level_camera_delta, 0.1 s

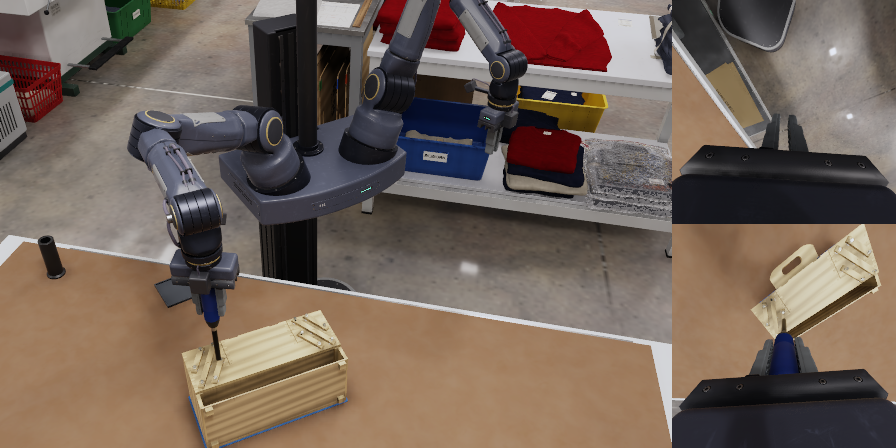R -216 869 855, 1 100 1, 100 -1 -10, 30. L 417 873 1445, -1 100 0, 67 1 74, 11. Base. Camera 1186, 1 62 79, 100 -2 0

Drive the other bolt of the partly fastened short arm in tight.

R498499472500500500471 L500500499 B500500500
